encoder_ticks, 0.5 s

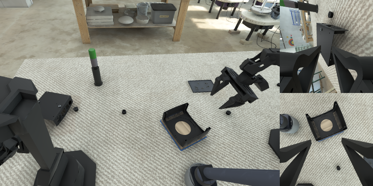R joints 62 -5 105 12 61 -33, 216 -104 193, 0 38 -93, 100 1 0, 66. L joints -78 -12 161 77 66 -58, 271 585 84, 88 -15 -45, -44 11 -89, 24. Camera -121 261 625, 67 -13 -73, -14 -99 5
2749,1992,3238,2185,2745,1675,66,1164,1915,3882,2929,2799,1386,24

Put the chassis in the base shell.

2749,1992,3238,2185,2745,1675,66,1186,1902,3909,2974,2756,1410,24
